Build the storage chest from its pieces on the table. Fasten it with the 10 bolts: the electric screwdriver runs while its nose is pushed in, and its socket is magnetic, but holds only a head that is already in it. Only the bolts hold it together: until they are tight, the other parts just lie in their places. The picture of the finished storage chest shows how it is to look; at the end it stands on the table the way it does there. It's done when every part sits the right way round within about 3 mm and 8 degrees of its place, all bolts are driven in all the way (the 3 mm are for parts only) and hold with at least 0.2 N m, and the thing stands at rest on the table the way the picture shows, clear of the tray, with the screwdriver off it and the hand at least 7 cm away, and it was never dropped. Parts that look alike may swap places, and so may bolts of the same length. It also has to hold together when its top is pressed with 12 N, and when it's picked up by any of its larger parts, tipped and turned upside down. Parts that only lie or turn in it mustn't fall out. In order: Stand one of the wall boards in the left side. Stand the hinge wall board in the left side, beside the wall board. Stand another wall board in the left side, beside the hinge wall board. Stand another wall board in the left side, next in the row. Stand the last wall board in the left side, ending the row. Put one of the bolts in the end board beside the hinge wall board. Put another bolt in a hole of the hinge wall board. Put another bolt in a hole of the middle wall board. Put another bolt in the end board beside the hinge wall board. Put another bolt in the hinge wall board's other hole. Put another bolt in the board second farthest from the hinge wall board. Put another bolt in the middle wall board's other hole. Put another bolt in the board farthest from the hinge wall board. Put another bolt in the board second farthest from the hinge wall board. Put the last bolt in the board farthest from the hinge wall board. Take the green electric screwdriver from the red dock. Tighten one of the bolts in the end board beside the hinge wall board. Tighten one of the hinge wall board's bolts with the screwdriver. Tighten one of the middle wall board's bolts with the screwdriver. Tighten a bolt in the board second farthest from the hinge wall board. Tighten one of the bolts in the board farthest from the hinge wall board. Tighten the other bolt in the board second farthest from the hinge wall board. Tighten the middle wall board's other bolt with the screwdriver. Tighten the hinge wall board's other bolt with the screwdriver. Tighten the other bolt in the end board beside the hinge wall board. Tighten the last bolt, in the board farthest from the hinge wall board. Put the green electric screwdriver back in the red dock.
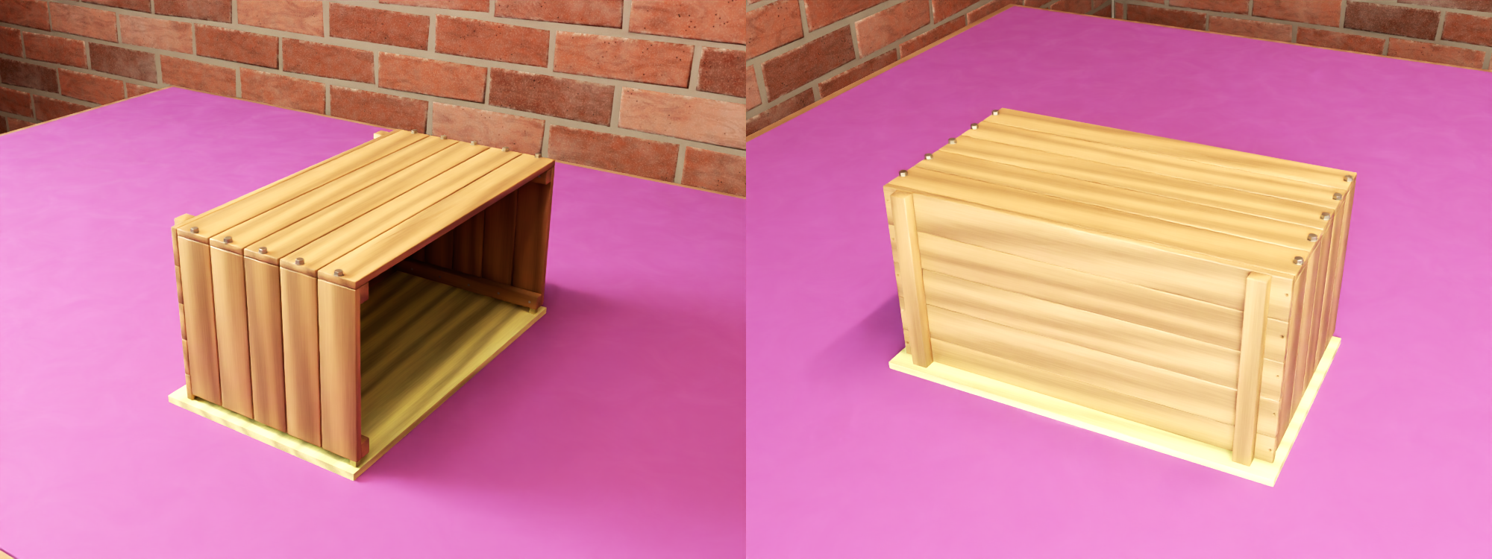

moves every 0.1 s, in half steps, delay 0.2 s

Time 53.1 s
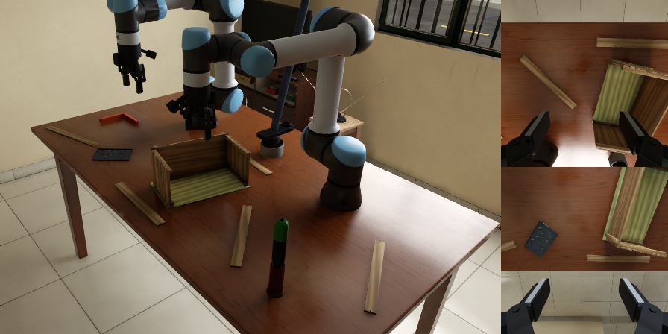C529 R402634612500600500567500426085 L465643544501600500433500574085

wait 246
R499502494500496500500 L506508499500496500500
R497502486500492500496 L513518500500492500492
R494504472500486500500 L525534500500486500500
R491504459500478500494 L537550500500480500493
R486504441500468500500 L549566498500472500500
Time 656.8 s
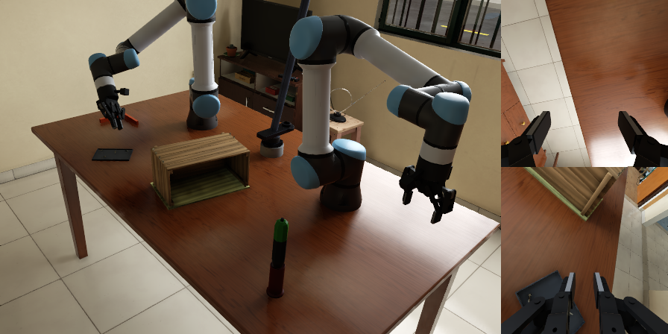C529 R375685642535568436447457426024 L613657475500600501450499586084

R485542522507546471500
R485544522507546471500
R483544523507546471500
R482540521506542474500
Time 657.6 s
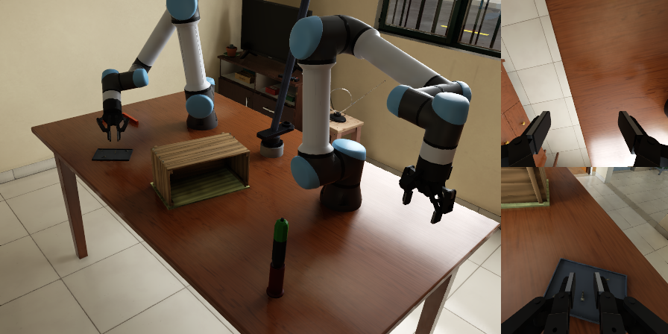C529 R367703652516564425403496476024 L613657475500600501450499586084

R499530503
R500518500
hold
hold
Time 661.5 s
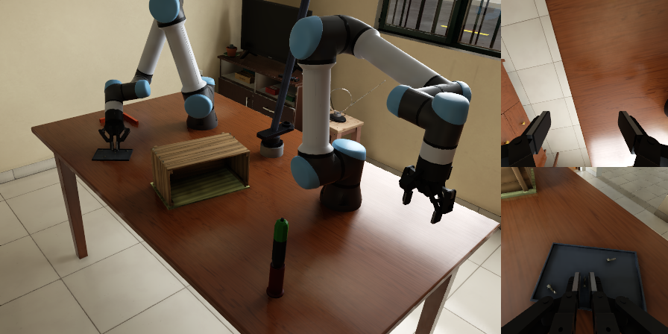C529 R366714653516564425402501480011 L613657475500600501450499586084

R500506500
R500500500
hold
hold
hold
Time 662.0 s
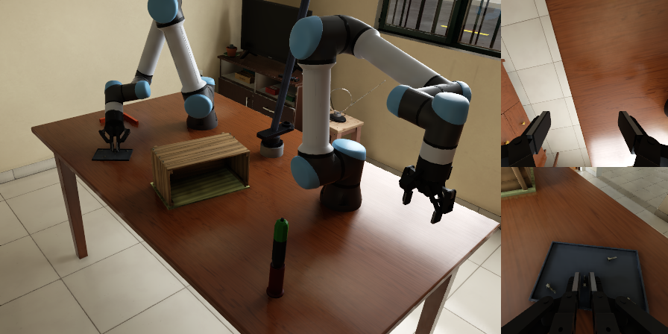C529 R366715653516564425402501480011 L613657475500600501450499586084

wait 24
R500500500500500500503
R500500500500500500503
R500500500500500500485
hold
hold
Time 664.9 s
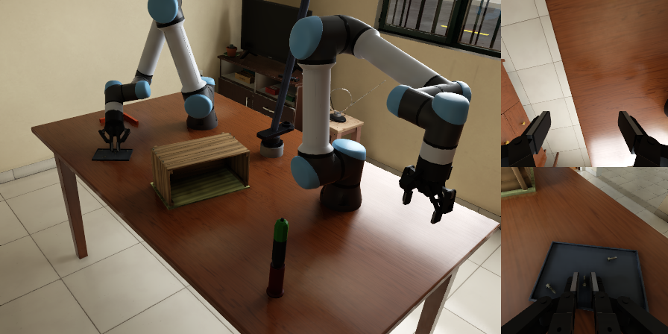C529 R366715653516564425402501480014 L613657475500600501450499586084

hold
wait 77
R500492500
R500482500
R502466499501498502500
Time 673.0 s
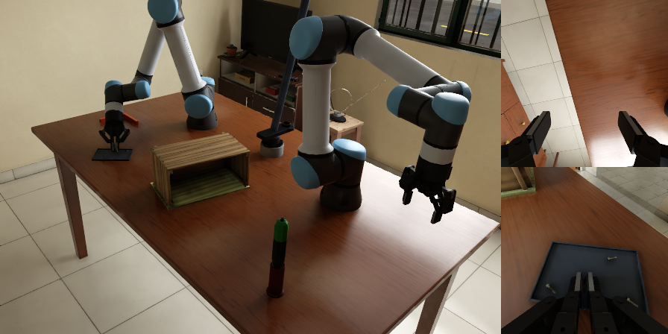C529 R367714653516564425402501480006 L613657475500600501450499586084

R508450498502494504500
R519432494506488511500
R531422490509482516500
R541416487512478521500
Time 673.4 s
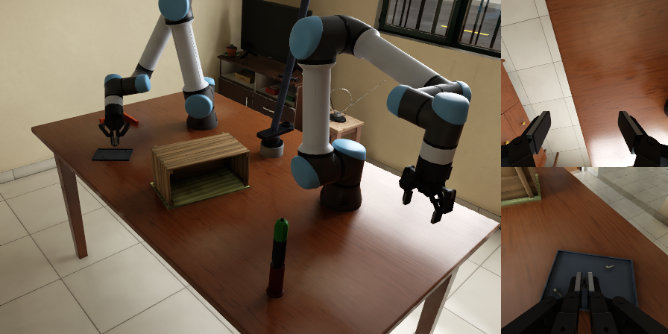C529 R369703653516566427403497476006 L613657475500600501450499586084

R549410485512474523500
R553406485513470525500
R552410487513470525500
R556412485512470526500
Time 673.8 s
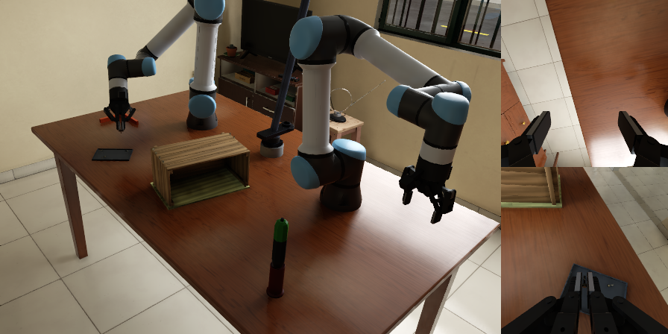C529 R379684650516575436411483458006 L613657475500600501450499586084

R561418483513470527500
R569426480514468526500
R576434477514468526500
R586448474514468529500
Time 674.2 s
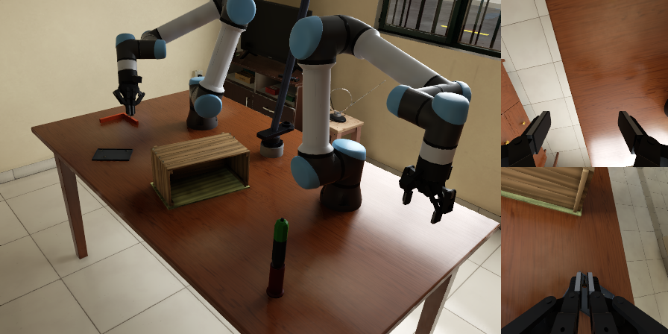C529 R392667646513584447427472438006 L613657475500600501450499586084

R592464472514468529500
R597476470513470527500
R602486469512472526500
R600492470512472526500
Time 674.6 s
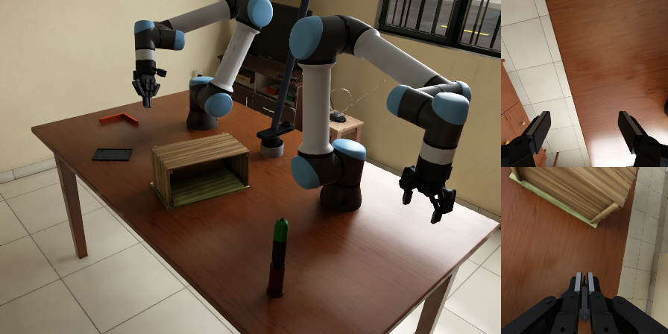C529 R412658640504591458451466420006 L613657475500600501450499586084

R602492469512470526500
R601496468512470526500
R602498465511472524500
R603502467511472524500
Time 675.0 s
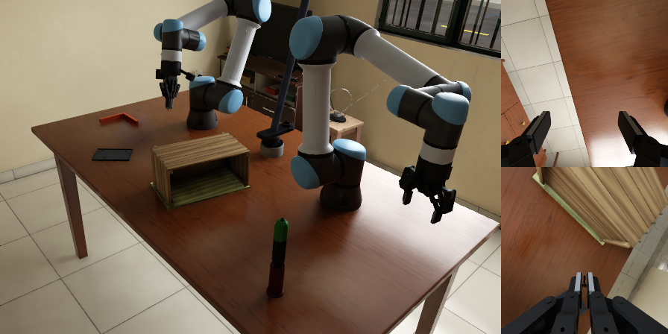C529 R431656634496594466474466410006 L613657475500600501450499586084

R602504469512472526500
R600504470512472526500
R599504469512472526500
R597510470512470526500
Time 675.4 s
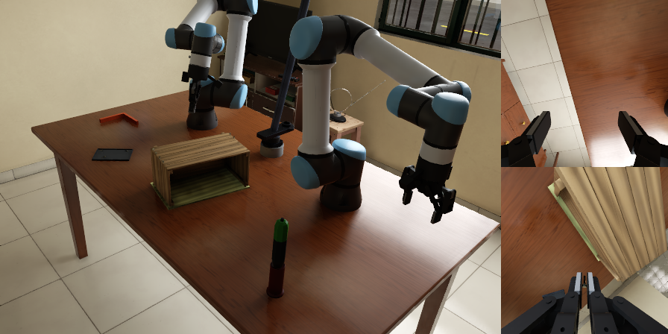C529 R453657627483595473500472404006 L613657475500600501450499586084

R597518470512470526500
R593524470511472524500
R595530469512472526500
R592534468512472526500
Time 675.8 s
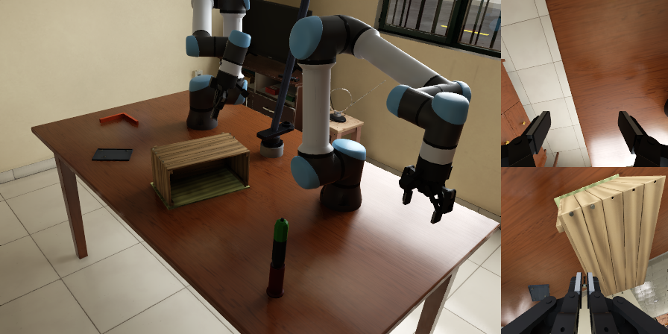C529 R477660620468592477528486405006 L613657475500600501450499586084

R585534472511472524500
R566536480507478517500
R545538487506486511500
R521532493503494505500
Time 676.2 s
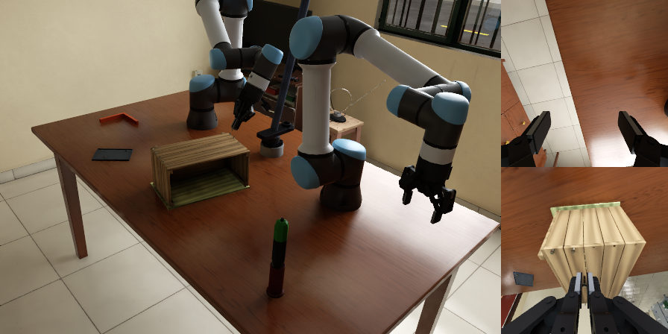C529 R494666614457587477546499411006 L613657475500600501450499586084

R506526499
R498516501
hold
hold
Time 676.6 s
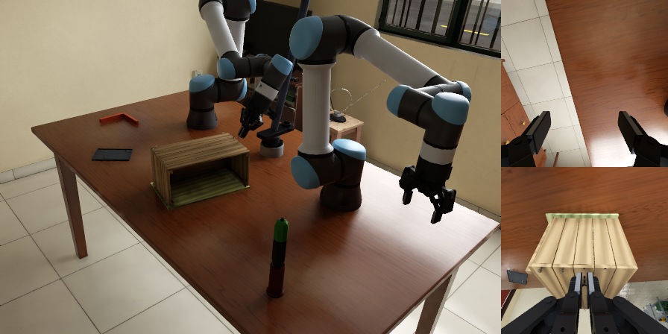C529 R498673613455586477550503413006 L613657475500600501450499586084

hold
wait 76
R500504500
R501508502
R501510502
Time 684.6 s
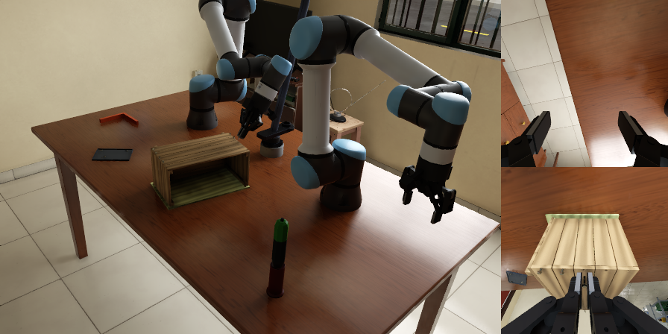C529 R498674613455586477550502413006 L613657475500600501450499586084

R500508500
R500506500
R500506500
R500506500
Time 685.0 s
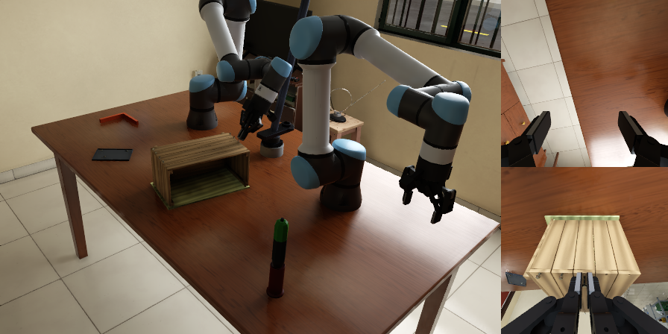C529 R498675613455586477550502413006 L613657475500600501450499586084

R500506500
R498506501
R500498500
hold
